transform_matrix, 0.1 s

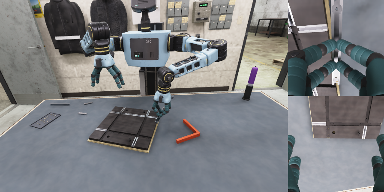R 556 -59 288, 0 0 -100, 0 100 0, 112, tips 19 -66 131, 19 66 131, -19 66 131, -19 -66 131. L 446 168 81, -1 -11 -99, 13 99 -11, 0, tips 19 7 129, 19 -7 129, -19 -6 129, -19 7 129. Base. Camera 1133 282 548, -85 -25 -46, -26 96 -5
right matrix: -1.000 0.001 -0.002 0.556 0.001 1.000 -0.002 -0.059 0.002 -0.002 -1.000 0.288; gripper: 0.112; thumb: 0.019 -0.066 0.131; index: 0.019 0.066 0.131; middle: -0.019 0.066 0.131; ring: -0.019 -0.066 0.131
left matrix: -0.992 0.127 -0.012 0.446 0.128 0.986 -0.105 0.168 -0.001 -0.106 -0.994 0.081; gripper: 0.000; thumb: 0.019 0.007 0.129; index: 0.019 -0.007 0.129; middle: -0.019 -0.006 0.129; ring: -0.019 0.007 0.129
base: 0.000 0.000 0.000

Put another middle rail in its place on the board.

right matrix: -1.000 0.001 -0.002 0.556 0.001 1.000 -0.001 -0.059 0.002 -0.001 -1.000 0.288
left matrix: -0.998 0.067 -0.006 0.479 0.067 0.990 -0.126 0.114 -0.002 -0.126 -0.992 0.073; thumb: 0.019 -0.003 0.124; index: 0.019 0.009 0.120; middle: -0.019 0.010 0.120; ring: -0.019 -0.010 0.120
